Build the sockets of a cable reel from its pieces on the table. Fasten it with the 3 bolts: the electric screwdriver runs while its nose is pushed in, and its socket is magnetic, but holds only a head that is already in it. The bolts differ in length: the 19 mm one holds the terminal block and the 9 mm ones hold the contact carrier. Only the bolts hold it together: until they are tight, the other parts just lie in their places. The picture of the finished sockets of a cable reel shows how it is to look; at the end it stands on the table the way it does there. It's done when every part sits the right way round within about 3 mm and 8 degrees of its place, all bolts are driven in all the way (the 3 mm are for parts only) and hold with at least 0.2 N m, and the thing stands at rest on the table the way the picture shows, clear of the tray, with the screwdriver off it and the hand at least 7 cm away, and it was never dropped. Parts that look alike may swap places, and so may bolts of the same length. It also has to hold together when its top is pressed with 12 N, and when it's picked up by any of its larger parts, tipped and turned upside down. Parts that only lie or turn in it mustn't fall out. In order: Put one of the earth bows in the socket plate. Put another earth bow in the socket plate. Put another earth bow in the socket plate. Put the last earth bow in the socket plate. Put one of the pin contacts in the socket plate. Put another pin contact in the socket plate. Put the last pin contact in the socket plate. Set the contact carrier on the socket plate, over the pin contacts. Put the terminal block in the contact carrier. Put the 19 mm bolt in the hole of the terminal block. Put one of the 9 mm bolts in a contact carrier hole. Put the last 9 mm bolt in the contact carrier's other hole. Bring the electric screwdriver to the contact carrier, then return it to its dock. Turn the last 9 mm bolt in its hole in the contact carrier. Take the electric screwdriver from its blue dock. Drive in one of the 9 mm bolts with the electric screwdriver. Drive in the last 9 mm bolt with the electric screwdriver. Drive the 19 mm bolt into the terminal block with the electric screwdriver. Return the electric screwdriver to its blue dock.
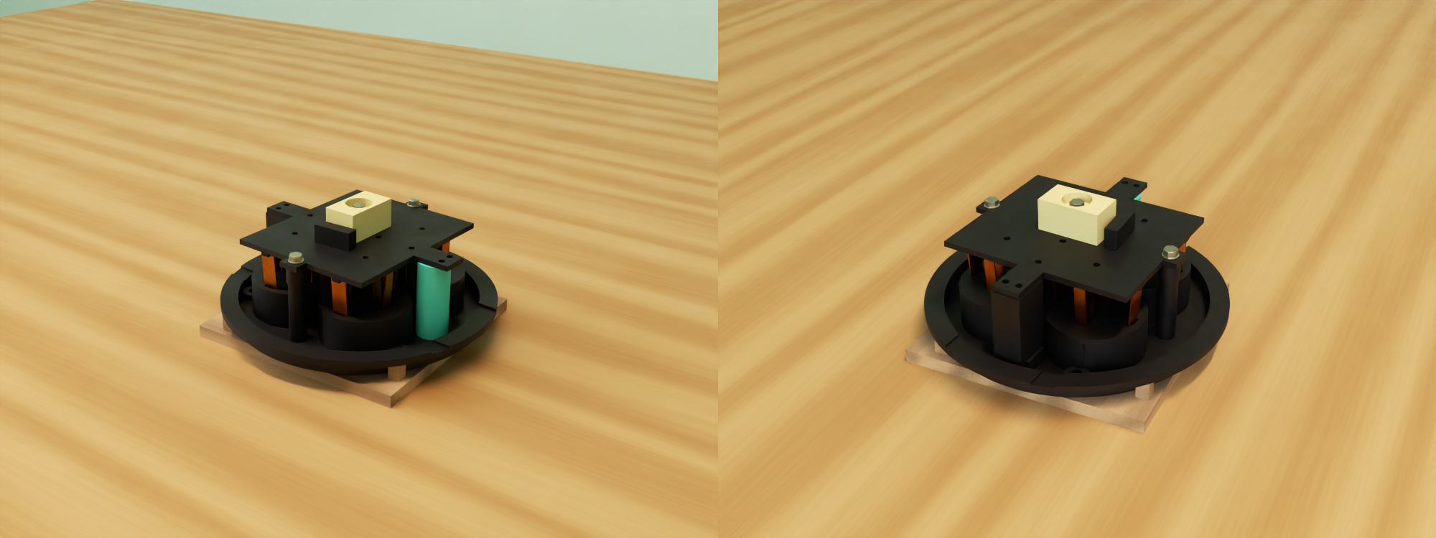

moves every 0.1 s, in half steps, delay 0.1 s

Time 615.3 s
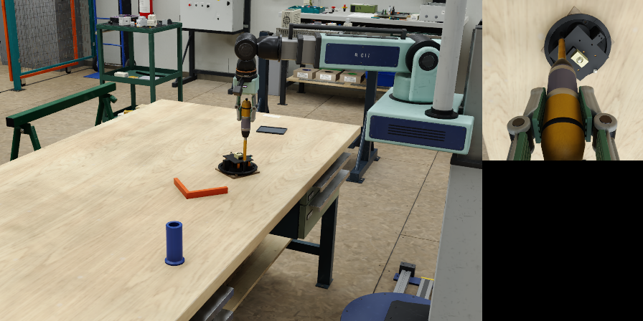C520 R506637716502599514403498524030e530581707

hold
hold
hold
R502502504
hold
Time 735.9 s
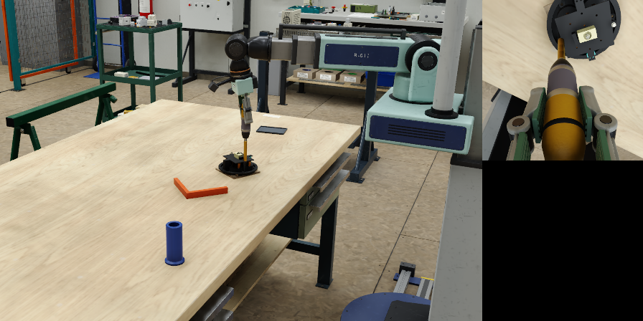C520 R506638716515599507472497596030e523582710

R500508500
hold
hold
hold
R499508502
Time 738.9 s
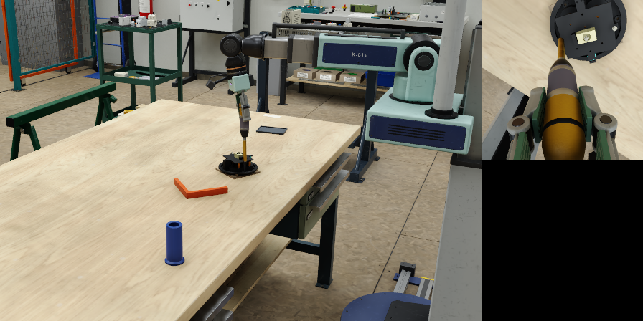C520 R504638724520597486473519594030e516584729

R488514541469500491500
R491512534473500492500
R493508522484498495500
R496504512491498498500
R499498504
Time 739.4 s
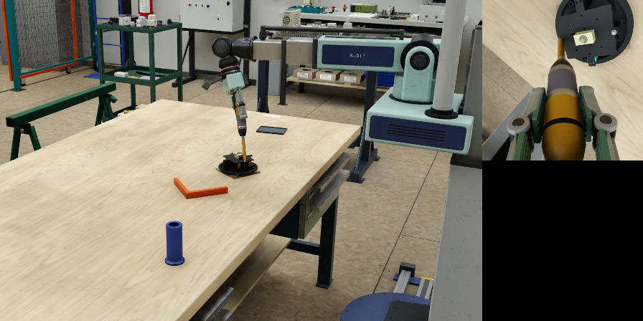C520 R502640731526591466475540588030e511588742

R500494500500500500500
hold
R500494500
hold
hold
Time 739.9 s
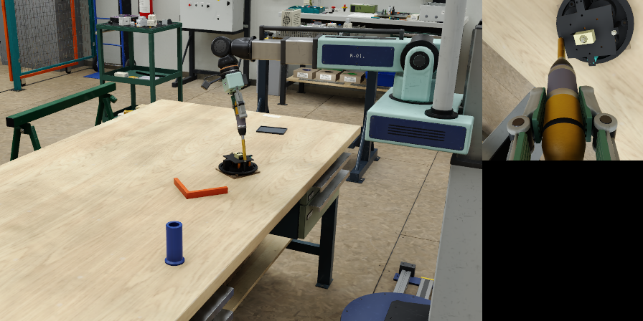C520 R502640731526591466474540588030e511587742

hold
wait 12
R500488500
R497474500504500501500
R488456503516500505500
R474446507535500510500
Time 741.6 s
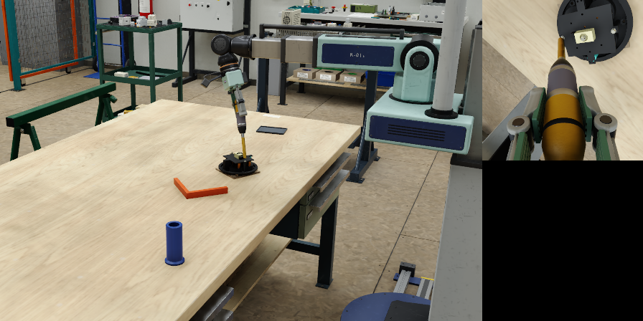C520 R501636731525592469474537589030e511584741

R464440510550500514500
R461438510556500516500
R467452510547502514500
R477474507534500512500
R488492506521500506500
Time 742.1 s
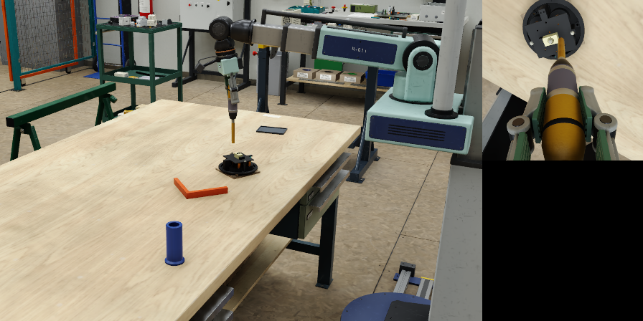C520 R494626734515599502473502596030e510572727

hold
hold
hold
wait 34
R500500500
R502512501
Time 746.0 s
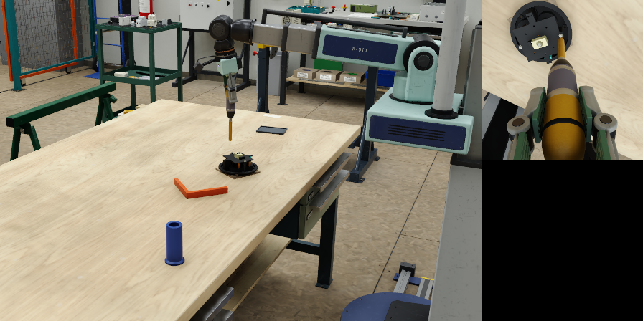C520 R494626734514599506472498596030e510572726

R506534502
R510554503
R513556503499500502500
R509538502
R504516501
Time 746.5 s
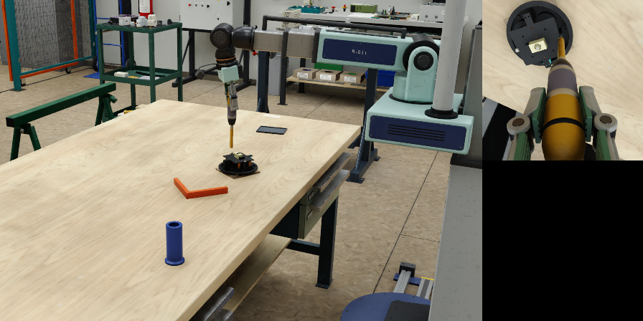C520 R495634734514599506472498596030e512579726

hold
hold
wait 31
R501498498503500500500
R502500497
R502500494504500501500
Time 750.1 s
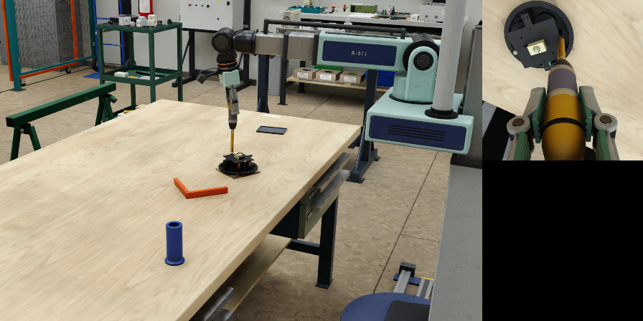C520 R496636734514599507472497596030e512580725

hold
hold
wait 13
R500500500
R500504500
R500506500
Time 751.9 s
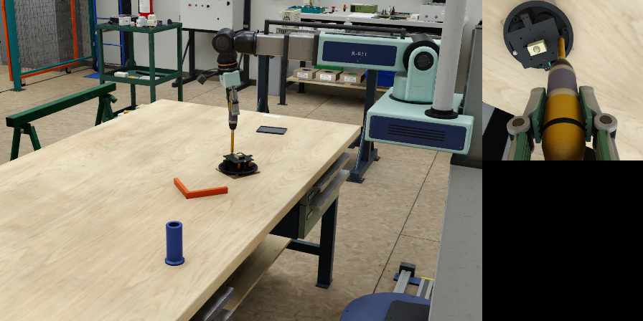C520 R496636734513599508472496596030e513580724

R500508500
hold
R502506501
R500506500
R500508500
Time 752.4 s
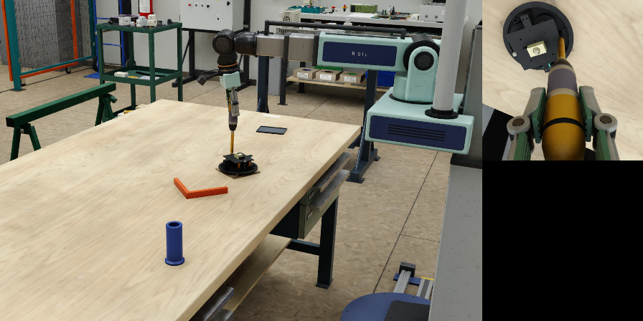C520 R496637734513599508472496596030e513581725

hold
hold
R500506500
R500508500
hold
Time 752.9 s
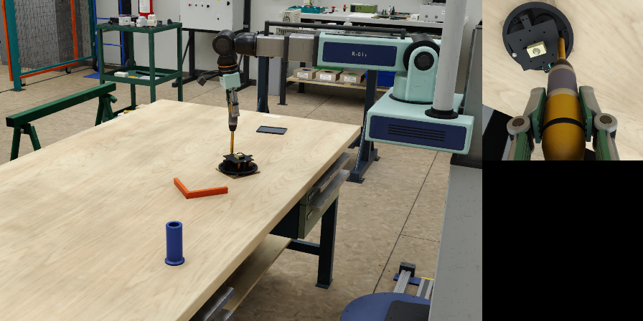C520 R496637734513599508472496596030e513581724

hold
R502506501
hold
hold
hold
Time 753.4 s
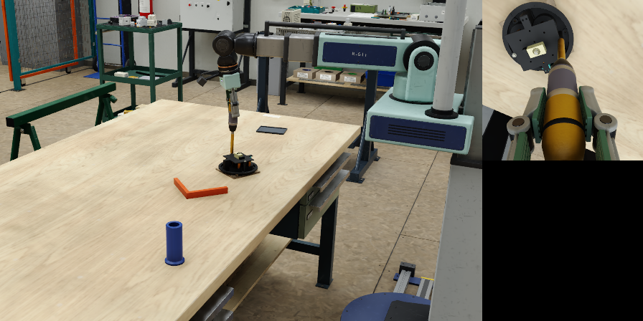C520 R496637734513599508472496596030e513582725

hold
hold
hold
R500506500
R500508500
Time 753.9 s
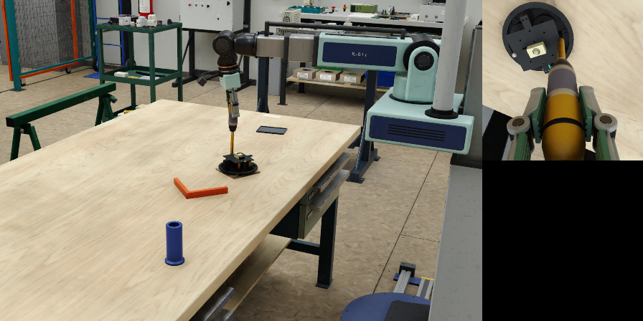C520 R496638734513599508472496596030e513582725

hold
hold
R500508500
hold
R500508500
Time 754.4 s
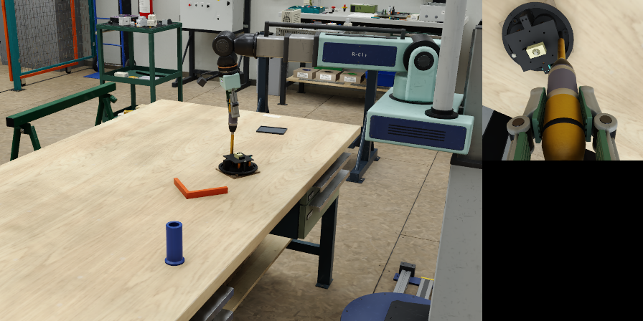C520 R496638734513599508472496596030e513582724

hold
R502508501
hold
R502508501
R500508500
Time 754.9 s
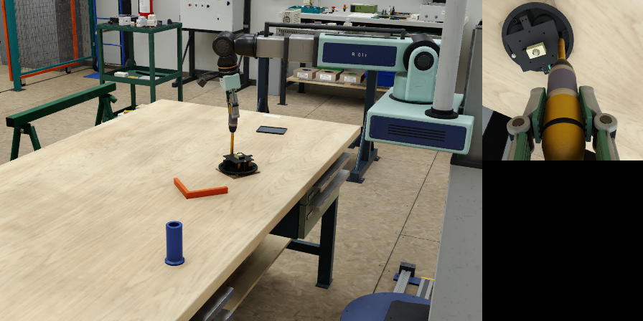C520 R496638734513599508472496596030e513582725

hold
hold
hold
hold
hold
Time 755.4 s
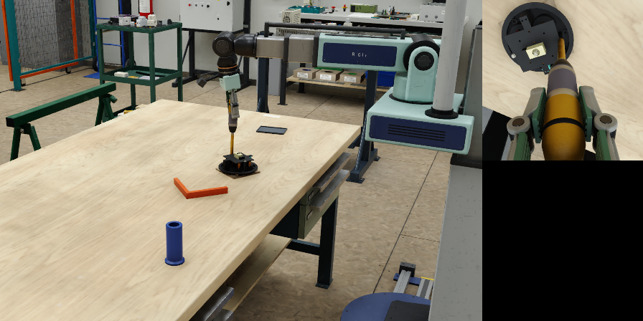C520 R496638734513599508471496596030e513582724

hold
R502508501
hold
R500510500
hold
hold
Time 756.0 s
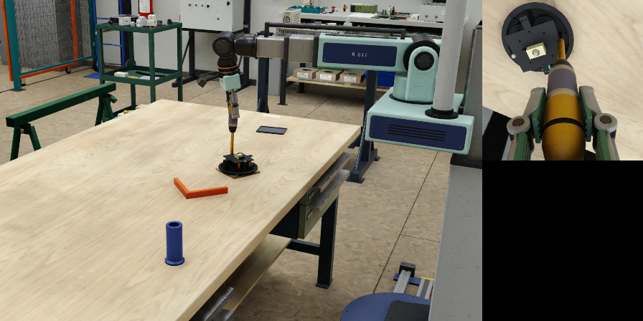C520 R496638734513599508472496596030e513582725

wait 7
R500504500
R500498500
R506498489508500506500
R515500474519500512500
R523506462529500518500
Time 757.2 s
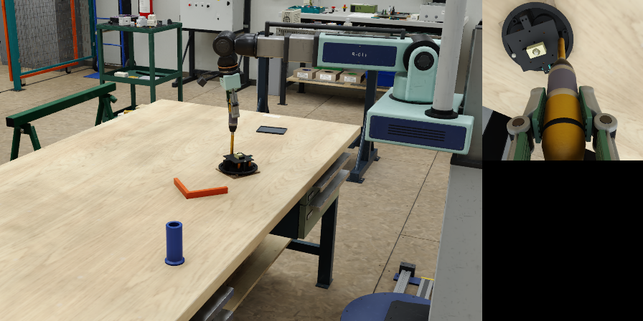C520 R497638732510599512472491596030e515582721

R526510457532500520500
R526512457532500520500
R525512461531500519500
R522512466528500517500
R517512472523500513500
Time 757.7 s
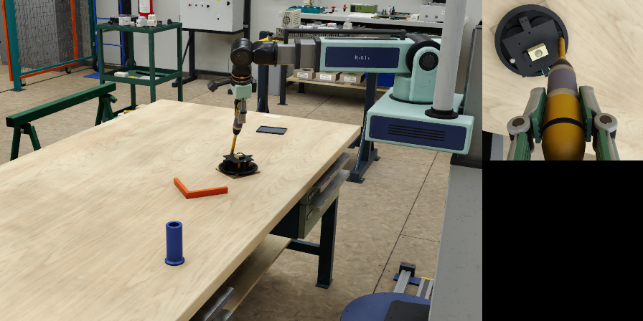C520 R502639723496593536476465590030e529586703

R512508481515500510500
R505502491
R502496497
R500492500
hold
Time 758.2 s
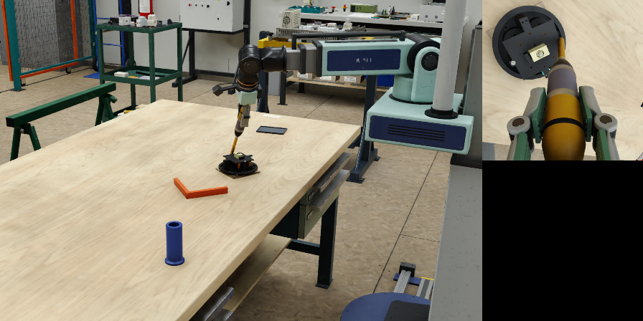C520 R504640721492591541477458588030e533587698

hold
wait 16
R500490500
R500478500498500499500
R498462503489502494500
R491450508479502488500
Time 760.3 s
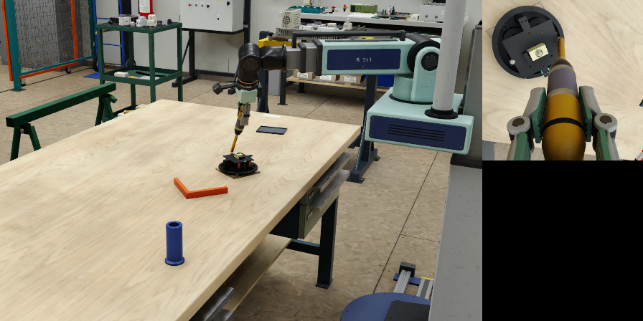C520 R504638721493591541477459588030e532584699

R486442512468502482500
R483438515462500477500
R483438515460500476500
R483440515463500476500
R489458511471500482500
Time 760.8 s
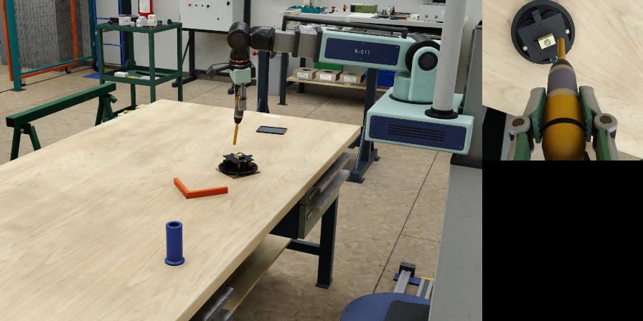C520 R501626724507598517474485595030e520571713

R491482508480500487500
hold
R499502502
hold
hold
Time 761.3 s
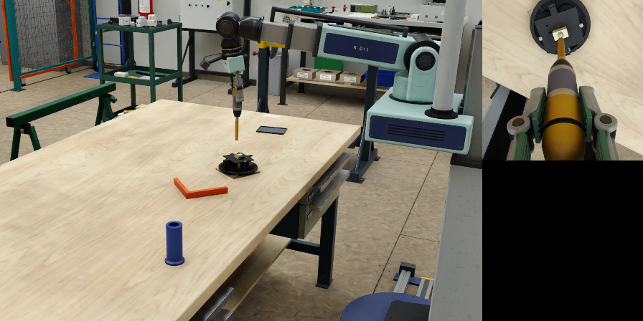C520 R499622725514599506473498596030e516569718

hold
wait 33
R500502500
R502516501
R504538501
R507554501501500498500
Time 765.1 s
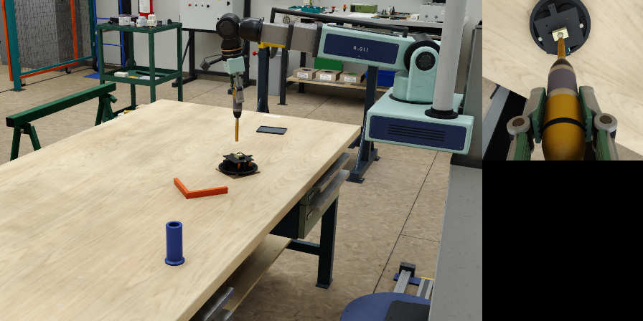C520 R499625725514599506473498596030e516571718

R508552499
R506534499
hold
hold
hold
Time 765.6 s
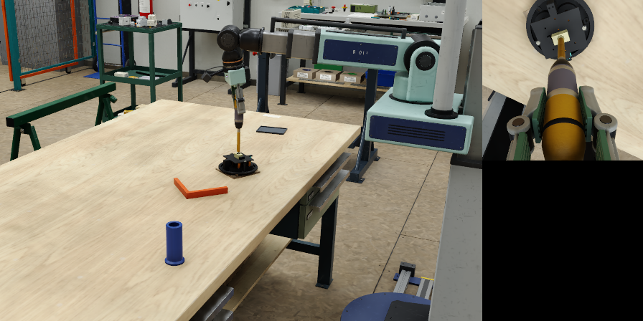C520 R501632725515599507473498596030e517577718

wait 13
R500502500
R500504500
R500506500
R500506500
R500508500
R500508500
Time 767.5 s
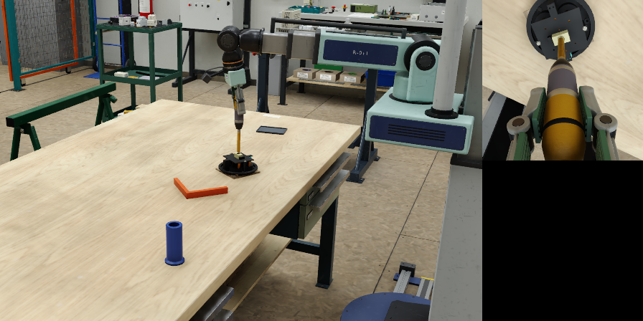C520 R501633725515599506473498596030e517578718

R500508500
hold
R499508502
hold
R502506501
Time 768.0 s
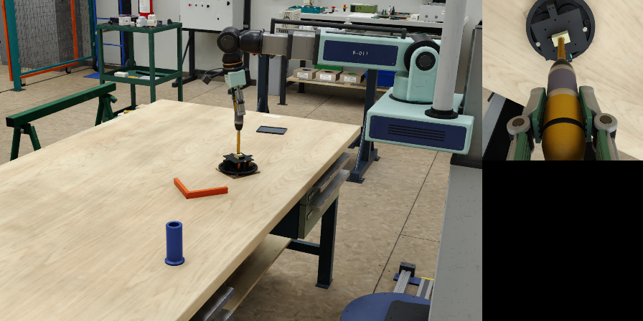C520 R501634725515599507473498596030e517578718

R500508500
R500508500
R500508500
hold
hold
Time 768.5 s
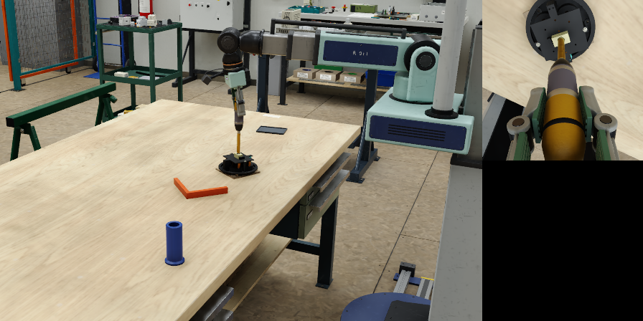C520 R501634725515599507473498596030e517579718

hold
hold
hold
hold
hold
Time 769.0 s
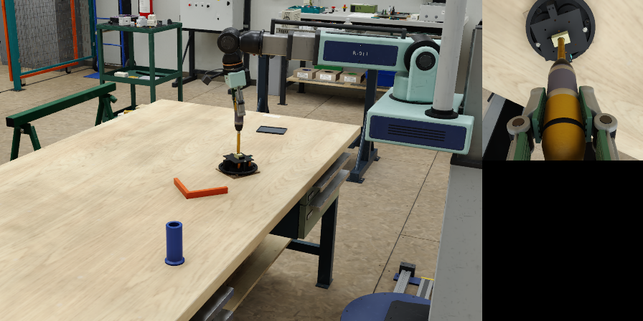C520 R501634725515599507473498596030e517579718

hold
R500508500
R500510500
hold
hold
